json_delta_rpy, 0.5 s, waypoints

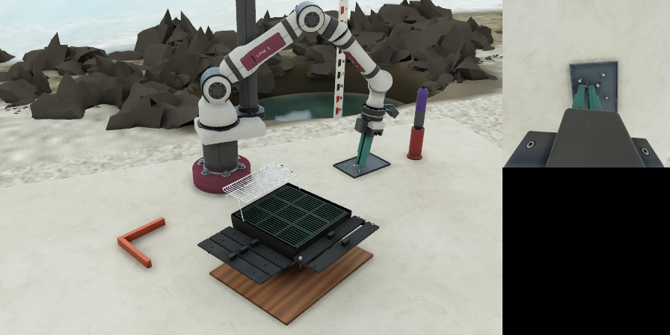R 85 406 28, 2 -18 -98, -99 -12 0, 6. Camera 1349 -300 773, -85 24 -47, 29 96 -3

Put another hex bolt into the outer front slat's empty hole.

{"arm": {"position": {"x": 18.6, "y": -27.4, "z": 24.6}, "rotation": {"roll": -8.8, "pitch": 8.2, "yaw": 36.1}, "grip": 0.04}}
